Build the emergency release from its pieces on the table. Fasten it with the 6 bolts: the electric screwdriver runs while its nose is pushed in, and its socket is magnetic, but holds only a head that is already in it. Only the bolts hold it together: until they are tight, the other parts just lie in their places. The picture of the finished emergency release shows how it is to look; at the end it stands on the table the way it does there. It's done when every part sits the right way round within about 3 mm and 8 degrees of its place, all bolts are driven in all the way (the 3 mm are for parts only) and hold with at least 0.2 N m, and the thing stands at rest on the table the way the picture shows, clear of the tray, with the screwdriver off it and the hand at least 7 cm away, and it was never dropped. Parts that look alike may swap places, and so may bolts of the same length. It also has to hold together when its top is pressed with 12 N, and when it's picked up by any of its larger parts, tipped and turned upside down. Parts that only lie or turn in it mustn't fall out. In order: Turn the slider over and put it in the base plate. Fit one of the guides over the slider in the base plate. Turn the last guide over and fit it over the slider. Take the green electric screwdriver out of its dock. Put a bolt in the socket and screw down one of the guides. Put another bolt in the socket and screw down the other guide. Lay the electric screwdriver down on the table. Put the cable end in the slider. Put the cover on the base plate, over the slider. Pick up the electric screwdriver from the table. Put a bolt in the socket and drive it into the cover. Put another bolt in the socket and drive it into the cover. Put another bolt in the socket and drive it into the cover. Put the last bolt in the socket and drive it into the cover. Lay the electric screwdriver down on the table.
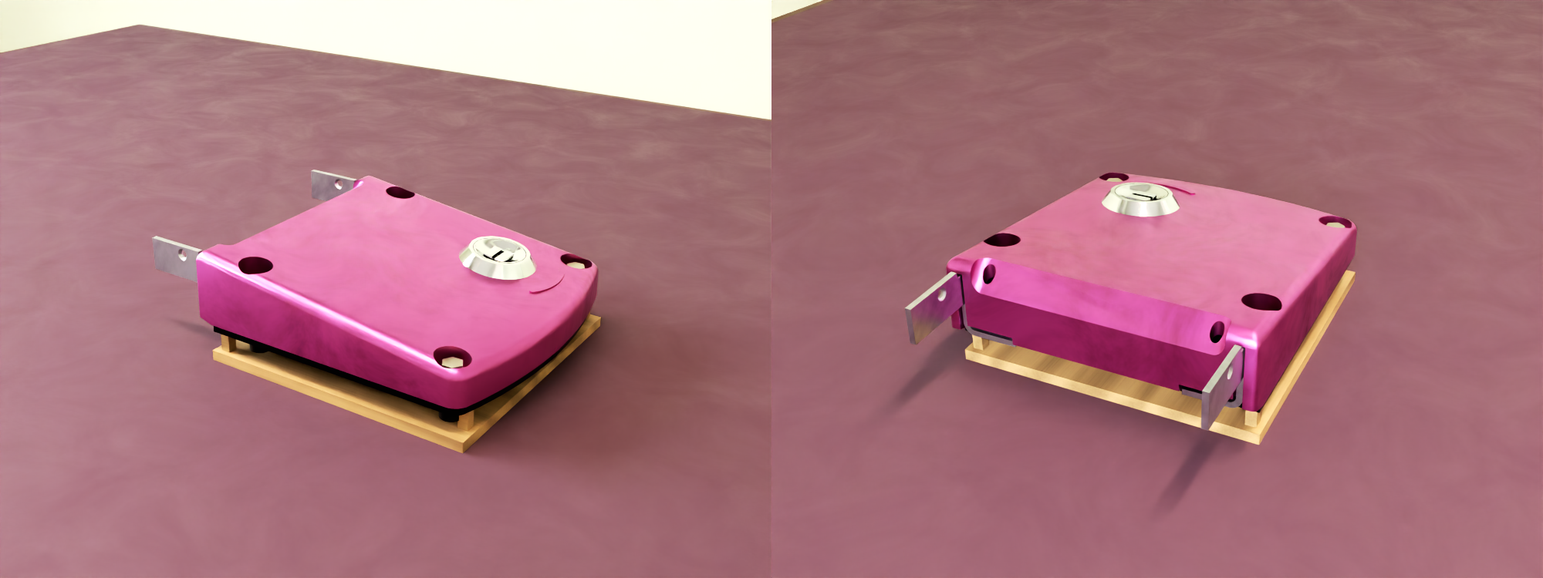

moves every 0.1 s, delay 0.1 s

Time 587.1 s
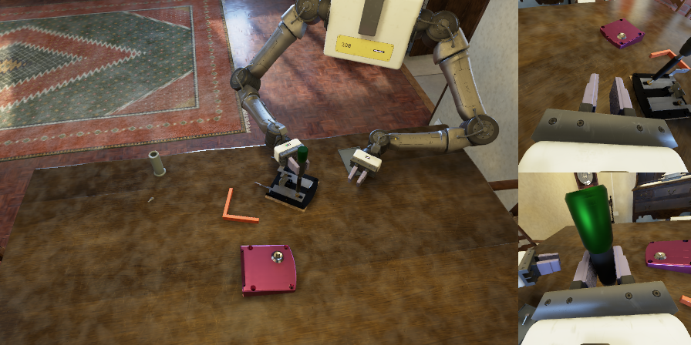C551 R536724439551499414414499449029e482721556 L576740441444527421418497557021e684711468

R500496500
R500499500
R500500500
R500501500
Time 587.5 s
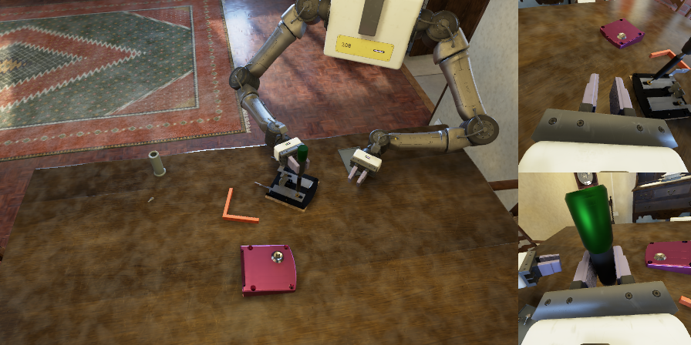C551 R536723439551499414414499449029e481720556 L576740441444527421418497557021e684711468

hold
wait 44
R500500499
R499500498
hold
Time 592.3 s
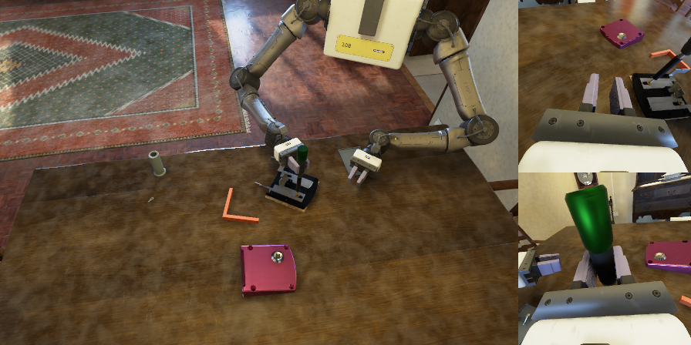C551 R536723439551499414414499449029e482721556 L576740441444527421418497557021e684711468

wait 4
R500500500
hold
R500501500
R500502500
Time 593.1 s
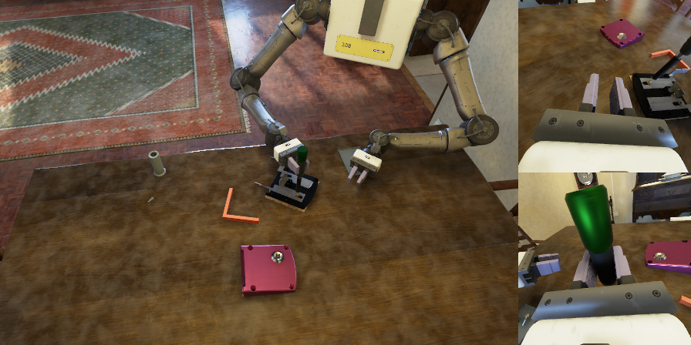C551 R536724438551499414414499449029e482721556 L576740441444527421418497557021e684711468

R500502500
R500502500
hold
hold
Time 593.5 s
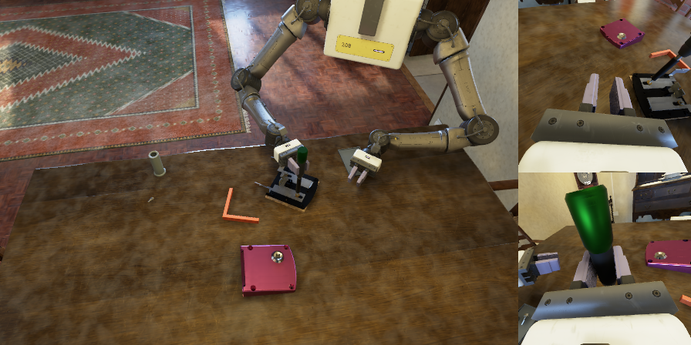C551 R536725439551499414414499449029e483722556 L576740441444527421418497557021e684711468

R500500500
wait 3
R499500500
R499501501
R499501501
